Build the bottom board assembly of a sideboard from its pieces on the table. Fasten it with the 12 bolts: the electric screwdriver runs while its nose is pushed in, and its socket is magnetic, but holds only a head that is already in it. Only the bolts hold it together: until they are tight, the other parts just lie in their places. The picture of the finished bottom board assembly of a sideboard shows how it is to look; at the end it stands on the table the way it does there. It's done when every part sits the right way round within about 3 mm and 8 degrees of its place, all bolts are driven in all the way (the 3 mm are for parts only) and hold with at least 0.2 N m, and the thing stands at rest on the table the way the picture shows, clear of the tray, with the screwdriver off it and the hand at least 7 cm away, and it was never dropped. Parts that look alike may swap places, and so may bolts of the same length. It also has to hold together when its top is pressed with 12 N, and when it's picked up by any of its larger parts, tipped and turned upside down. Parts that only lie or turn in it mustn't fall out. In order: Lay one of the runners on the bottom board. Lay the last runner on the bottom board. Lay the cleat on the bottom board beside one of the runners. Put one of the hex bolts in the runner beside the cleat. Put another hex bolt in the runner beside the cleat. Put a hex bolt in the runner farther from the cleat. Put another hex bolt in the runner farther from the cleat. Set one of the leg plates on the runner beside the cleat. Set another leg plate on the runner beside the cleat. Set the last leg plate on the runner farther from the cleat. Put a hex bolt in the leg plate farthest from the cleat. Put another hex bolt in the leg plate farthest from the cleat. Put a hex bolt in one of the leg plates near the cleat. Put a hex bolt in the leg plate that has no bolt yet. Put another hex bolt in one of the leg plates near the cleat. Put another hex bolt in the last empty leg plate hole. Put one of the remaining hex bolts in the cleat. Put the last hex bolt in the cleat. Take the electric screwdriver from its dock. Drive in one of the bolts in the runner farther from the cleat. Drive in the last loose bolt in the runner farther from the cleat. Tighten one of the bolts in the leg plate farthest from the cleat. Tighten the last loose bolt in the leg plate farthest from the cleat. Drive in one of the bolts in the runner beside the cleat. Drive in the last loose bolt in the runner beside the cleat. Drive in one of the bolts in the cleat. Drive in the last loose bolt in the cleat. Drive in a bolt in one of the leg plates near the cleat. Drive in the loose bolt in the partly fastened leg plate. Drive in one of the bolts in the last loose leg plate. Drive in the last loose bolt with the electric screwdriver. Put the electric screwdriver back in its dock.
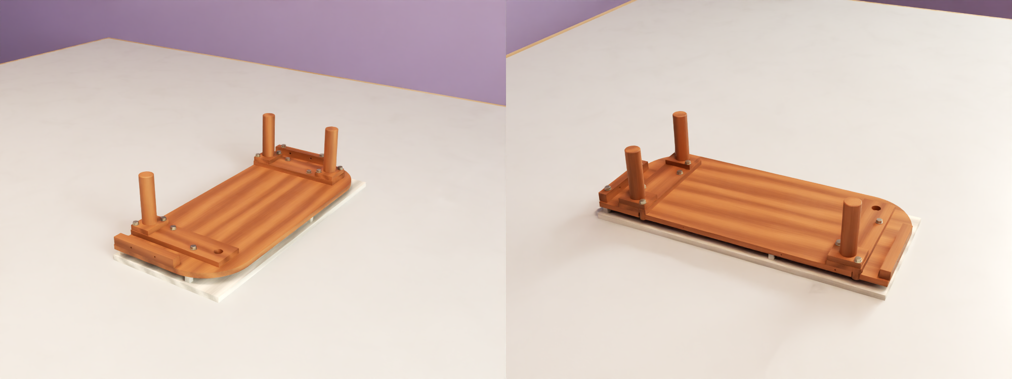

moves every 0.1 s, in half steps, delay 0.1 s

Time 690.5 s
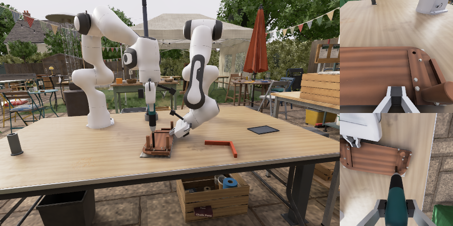C515 R481541437500600500505500400032e406438514 L500584477415552510513500599000e551447514

hold
hold
hold
hold
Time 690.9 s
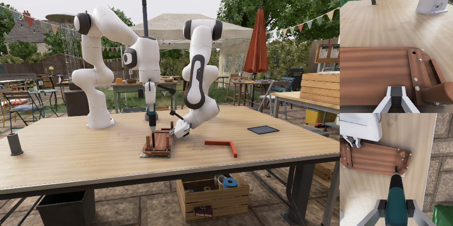C515 R481541437500600500505500400032e406438514 L500584477415552510513500599000e551447514

hold
hold
hold
hold
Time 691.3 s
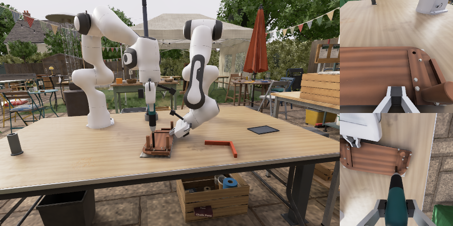C515 R481541437500600500505500400032e406438514 L500584477415552510513500599000e551447514

hold
hold
hold
hold
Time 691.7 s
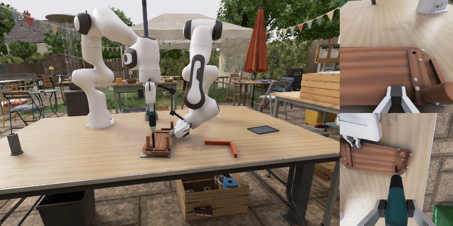C515 R481541437500600500505500400032e406438514 L500584477415552510513500599000e551447514

hold
hold
hold
hold
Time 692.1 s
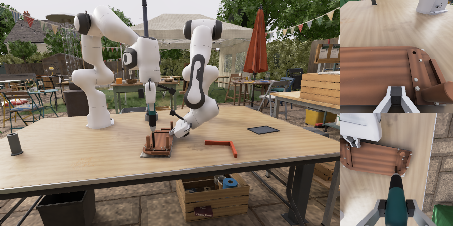C515 R481541437500600500505500400032e406438514 L500584477415552510513501599000e551447514

hold
hold
hold
hold
